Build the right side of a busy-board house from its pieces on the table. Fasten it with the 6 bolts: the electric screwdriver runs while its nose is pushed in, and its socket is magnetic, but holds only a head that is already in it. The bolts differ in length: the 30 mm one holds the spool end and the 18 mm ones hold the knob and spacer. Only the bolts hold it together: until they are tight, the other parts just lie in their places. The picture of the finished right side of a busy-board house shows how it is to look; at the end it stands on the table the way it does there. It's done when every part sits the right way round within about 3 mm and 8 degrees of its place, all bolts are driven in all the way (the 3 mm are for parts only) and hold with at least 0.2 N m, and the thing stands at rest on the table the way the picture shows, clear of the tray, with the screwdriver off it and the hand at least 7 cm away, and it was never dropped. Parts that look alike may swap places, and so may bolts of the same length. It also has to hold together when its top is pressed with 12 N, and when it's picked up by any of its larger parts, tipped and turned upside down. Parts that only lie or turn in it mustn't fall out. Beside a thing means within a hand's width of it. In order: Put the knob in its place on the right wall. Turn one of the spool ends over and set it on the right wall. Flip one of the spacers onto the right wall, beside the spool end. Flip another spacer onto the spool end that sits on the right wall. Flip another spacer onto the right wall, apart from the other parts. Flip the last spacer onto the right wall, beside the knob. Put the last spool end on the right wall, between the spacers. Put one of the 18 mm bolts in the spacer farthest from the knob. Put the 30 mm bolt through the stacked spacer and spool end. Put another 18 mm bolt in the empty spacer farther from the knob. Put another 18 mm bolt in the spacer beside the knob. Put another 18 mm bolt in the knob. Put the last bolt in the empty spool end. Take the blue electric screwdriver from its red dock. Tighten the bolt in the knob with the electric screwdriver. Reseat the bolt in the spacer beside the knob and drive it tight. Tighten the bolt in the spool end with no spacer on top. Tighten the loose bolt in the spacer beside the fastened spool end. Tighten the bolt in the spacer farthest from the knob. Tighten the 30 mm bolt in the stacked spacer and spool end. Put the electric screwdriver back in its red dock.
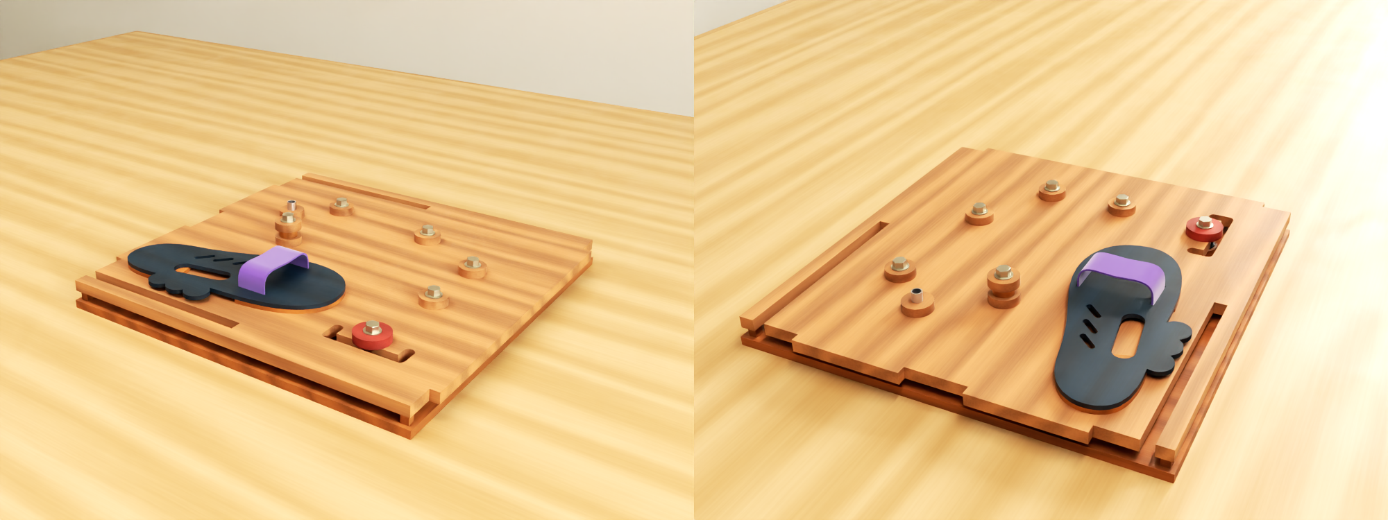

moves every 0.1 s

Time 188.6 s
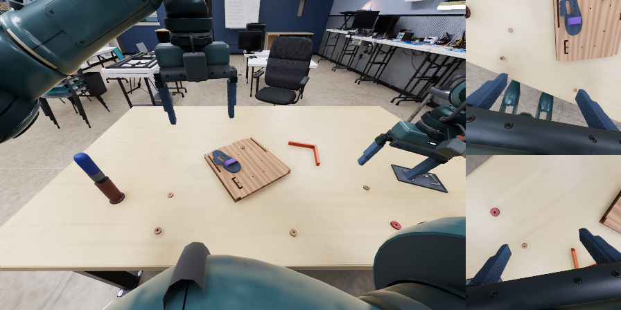C542 R602580321488599507407487534110e626556252 L482542326501600500598499518110e420519297 E488542

R543535471496522496500e495526462
R539530469496520495500e494517462
R535524468496518495500
R530518470496516495500e494510471
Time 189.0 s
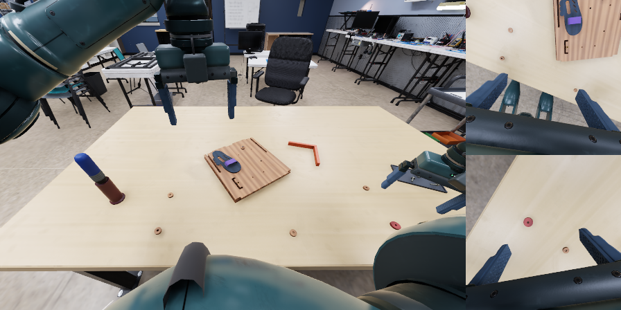C542 R620595306496600503424495564110e623566236 L482542326501600500598499518110e420519298 E488542

R523513475497512496500
R515508482498508497500
R508504491499504498500
hold
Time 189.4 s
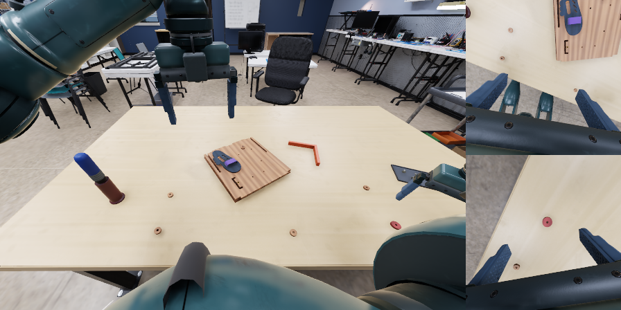C542 R626597299500600501431499572110e621568229 L482542326501600500598499518110e420519298 E488542

R500500500
hold
hold
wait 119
R500505500500500500460 L498504498500499501460
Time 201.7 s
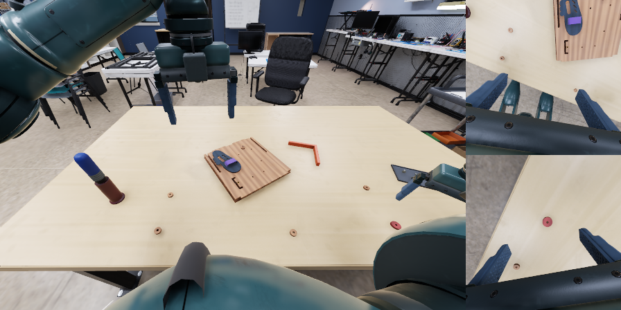C542 R626598299500600501431500572109e621568229 L482542326501600500598499518109e420519298 E488542

R500513500500500500460 L493510495501498501460e488496495
R500522499500501500460 L486520492502495503460e478491490
R499529499499501500460 L480530488504491505460e472487486
R500528500500500500460 L477537485505488507460e473484483
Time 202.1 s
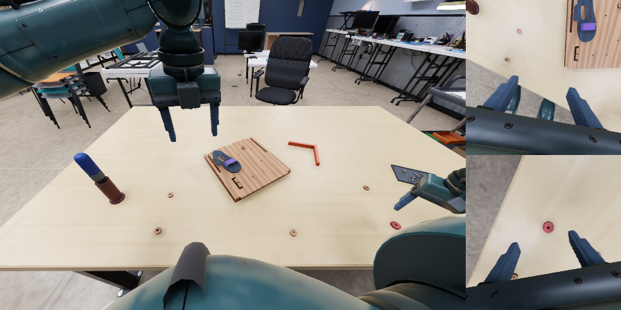C542 R626606299500600500431500573078e620570227 L476550323496600504597503526078e412516294 E488542

R500521500500500500461 L476538484506487508460e477487484
R500512500 L476537484506486508465
L477534486507485507500
R500501500 L477532487508485507500
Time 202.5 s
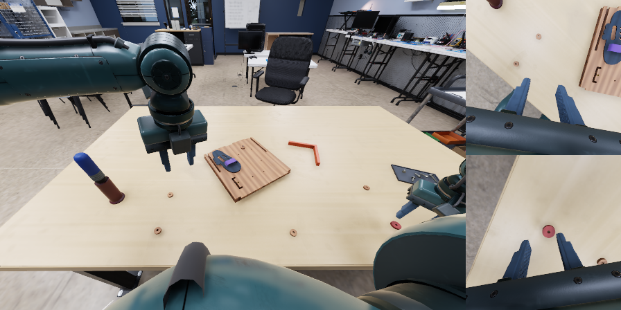C542 R626612299500600500431500573042e619571226 L466566317483598512588510546042e403514289 E488542

L478530487508486508500e491501496
L478530486509486508500
L480530486510486507500
L479532486510486506500
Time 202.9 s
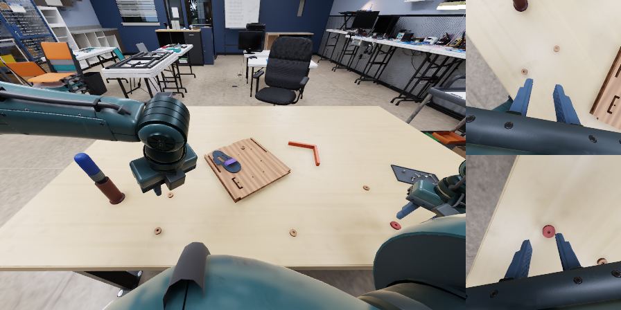C542 R626613299500600500431500573039e619571226 L455582310468592521573510568034e400516288 E488542

L478534486510487506500
L477536485510487506500
L476537483511488506500
L477537483510490505500
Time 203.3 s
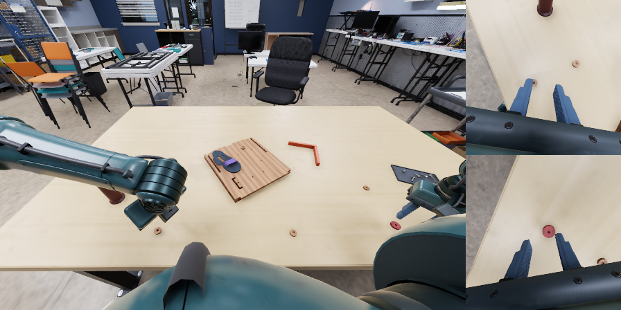C542 R626612299500600500431500573039e619571226 L444598304456585528558504581034e399523290 E488542

L482534486508492503500e500519504
Re501498499 L487528491505494502500
L493520496e498519502
L497511499
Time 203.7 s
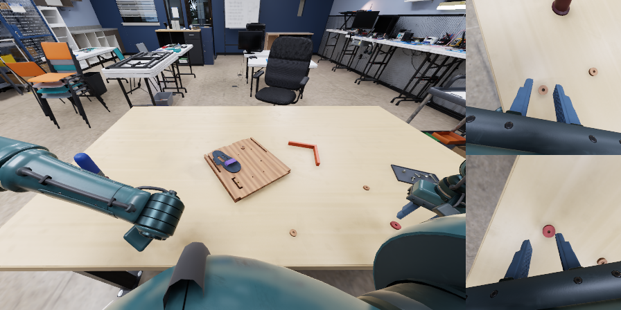C542 R626612299500600500431500573039e619570226 L439609300452582530552500585034e399531292 E488542

L499505500
hold
hold
hold
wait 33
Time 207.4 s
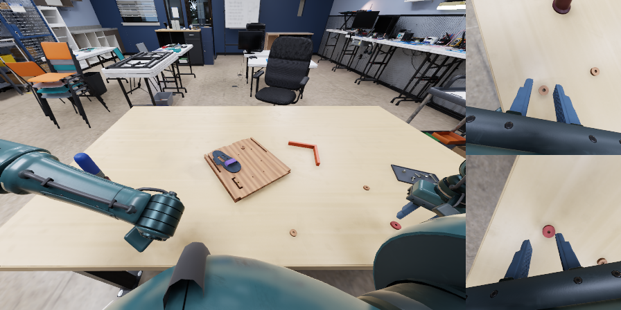C542 R626612299500600500431500573039e619570226 L439609301452582530553500585034e398532291 E488542

R498505502
R497510503
R497516504
R497520505
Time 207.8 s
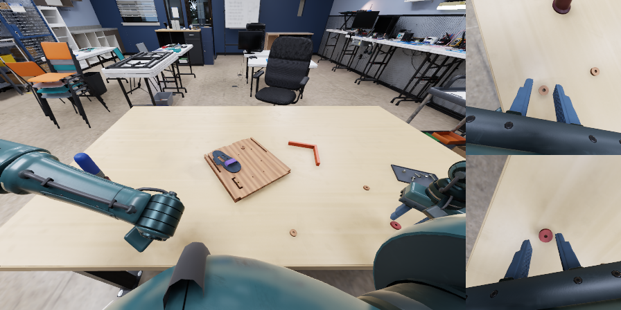C542 R625618300500600500431500573039e619570226 L439609301452582530553500585034e398532291 E488542

R498518504500499500500
R499513501
R499507500
R500504500
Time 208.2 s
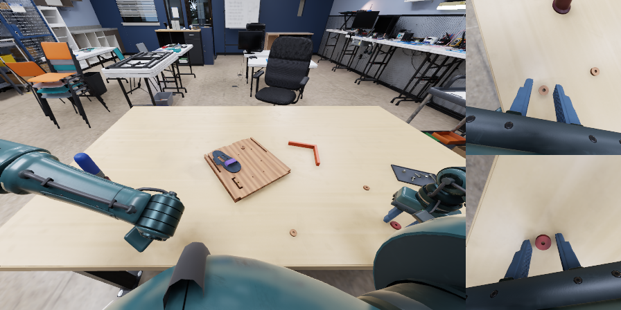C542 R624622301500600500430500572039e619571227 L439609301452582530553500585034e398532291 E488542

R500502500
hold
hold
R500500500500500500461
hold
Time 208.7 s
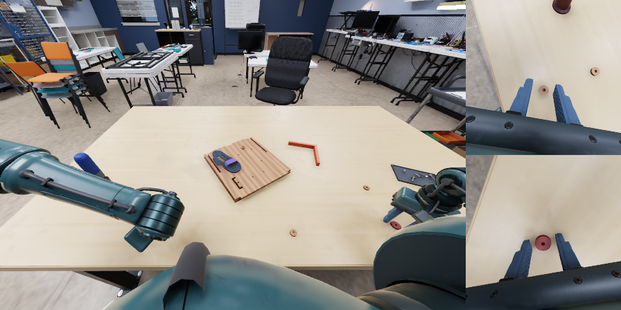C542 R624623301500600500430500572039e619571227 L439609301452582530553500585034e398532291 E488542

hold
hold
hold
hold
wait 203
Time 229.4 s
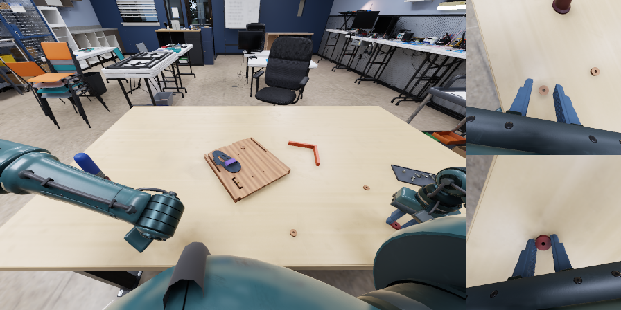C542 R624623301500600500430500572024e619571227 L439609301452582530553500585034e398532291 E488542

R500494500
R500484500
R493472503504500504500
R482464506509500510500
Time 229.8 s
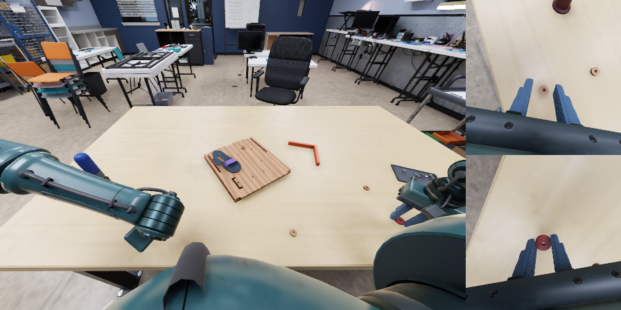C542 R622614302496600505431494572024e619571226 L439609301452582530553500585034e398532291 E488542

R469468510511500513500
R456477514511500513500
R449487517511500512500
R447493519510500512500
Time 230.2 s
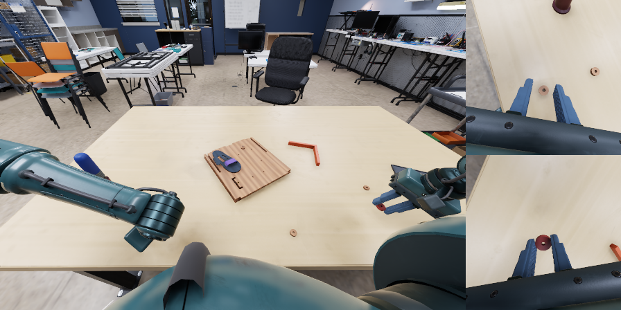C542 R603605309478595522434469569024e616576226 L439609301452582530553500585034e398532291 E488542

R446496519509500511500
R446497518508500510500
R446499517507500509500
R447501518506500507500
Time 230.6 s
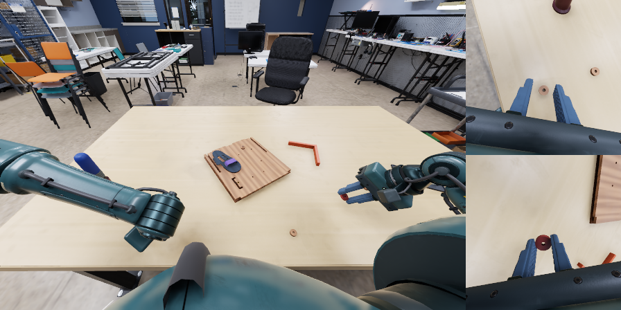C542 R580604317466588532439453564024e615580230 L439609301452582530553500585034e398532292 E488542

R447500518505500505500
R448498516503500503500
R448497515
R451498515500500500500e508483549
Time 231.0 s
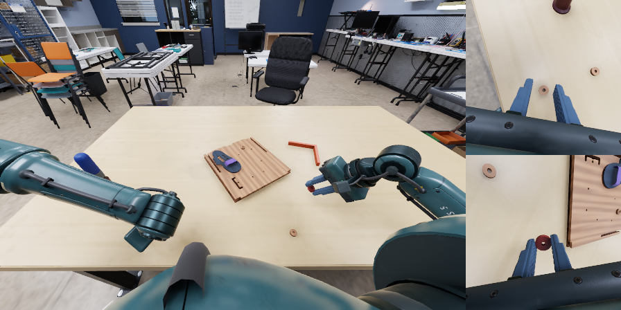C542 R560603324463586535441449563024e619578244 L439609301452582530553500585034e398532292 E488542

R457500513499500499500
R465501510498500498500e498488546
R471502508497500497500e485511539
R469502509496500496500e468534540
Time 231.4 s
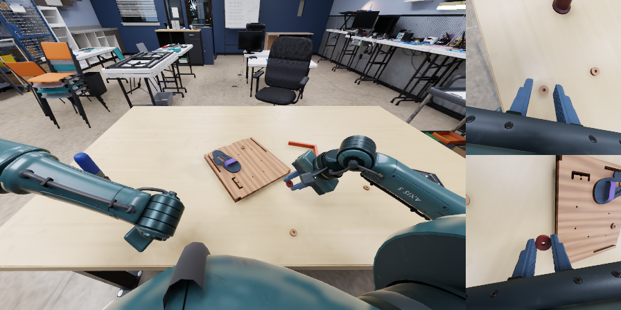C542 R544603329466588532439453564024e618575264 L439609301452582530553500585034e398532291 E488542

R461501511495500494500e453539549
R454501512493500492500
R452500514492500490500e445509561
R452500514491500489500e449491559
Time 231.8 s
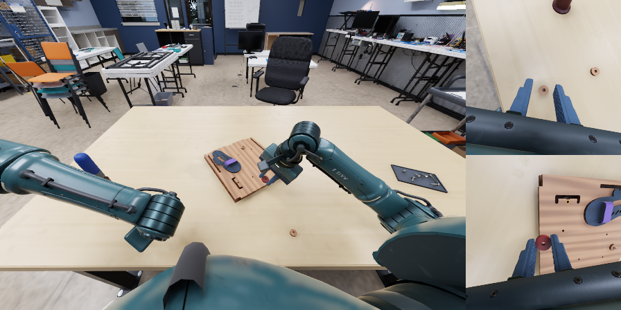C542 R523604336478595521434470569024e596587289 L439609301452582530553500585034e399532291 E488542

R453502513490500489500e451480554
R456506512489500488500e452475547
R463512509488500487500e455475537
R474516506490500489500e464479525
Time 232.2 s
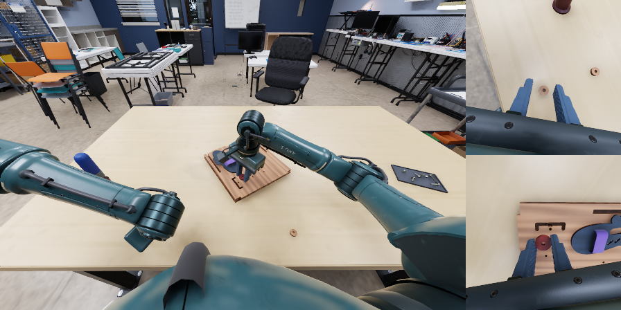C542 R505608340497600503431496572024e575577310 L439609301452582530553500585034e399532291 E488542

R487517503495500494500e484487512
R497514501e499492504
R501508500
hold
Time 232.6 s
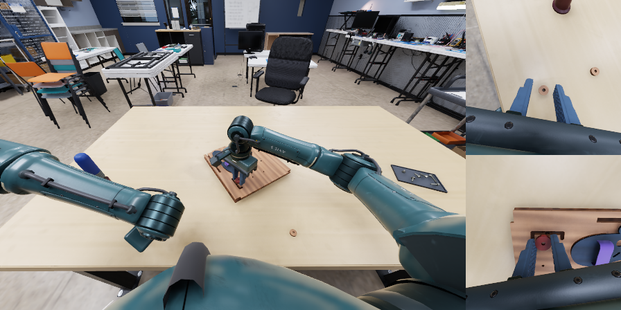C542 R504613341500600500431500572024e572573313 L439609301452582530553500585034e398532291 E488542

hold
hold
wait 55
R500503502
R500507505
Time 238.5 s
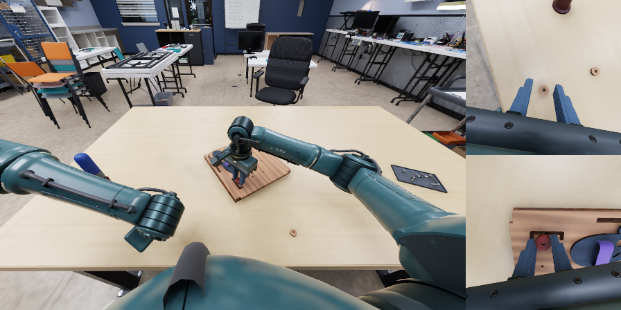C542 R504614342500600501431499572024e572573313 L439609301452582530553500585034e398532292 E488542

R500510506
R499510504
R499508502
R500504500
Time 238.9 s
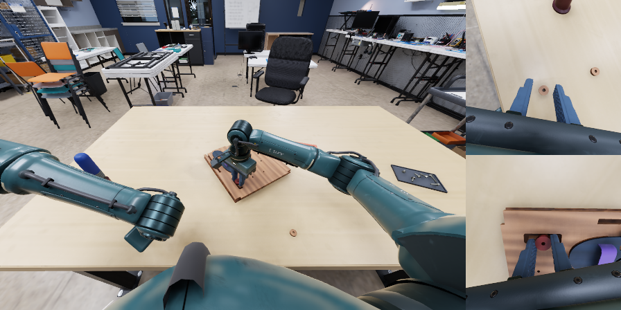C542 R503618343500600500431499572024e571574313 L439609301452582530553500585034e399532291 E488542

hold
R501500500
hold
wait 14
R500500500500500500515
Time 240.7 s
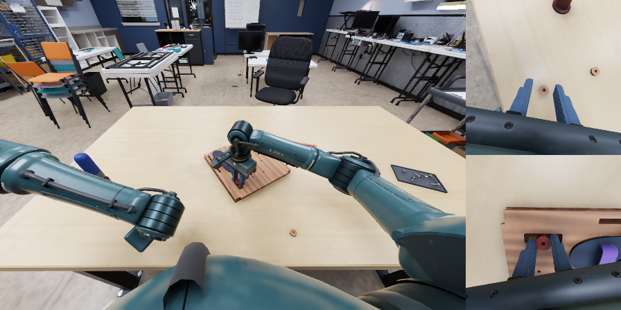C542 R504618343500600501431499572024e571574313 L439609301452582530553500585034e398532291 E488542

R500500500500500500513
hold
hold
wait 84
L500504501
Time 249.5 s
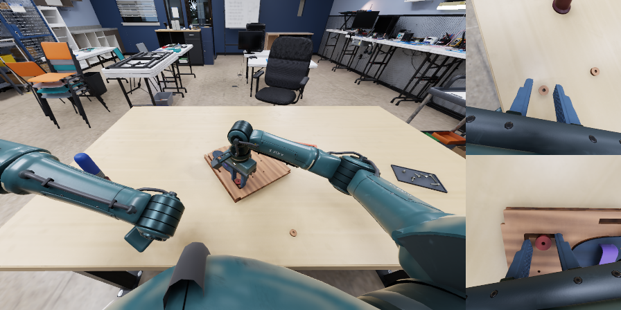C542 R504618343500600501431499572037e571574313 L439609301452582530553500585034e398532291 E488542

L499510503
L499516504
L499520505
L499519504
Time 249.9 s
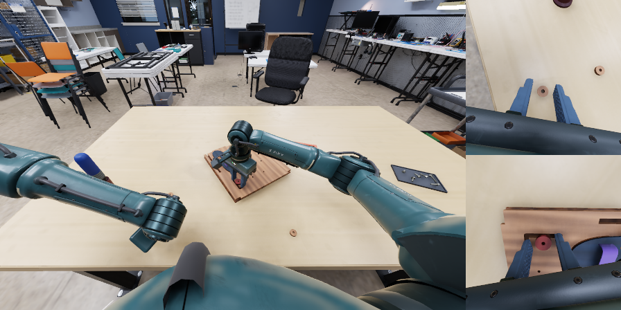C542 R504618343500600501431499572037e571574313 L439615302452582530553500585034e399537292 E488542

L499514501
L500508500
L501504500
hold
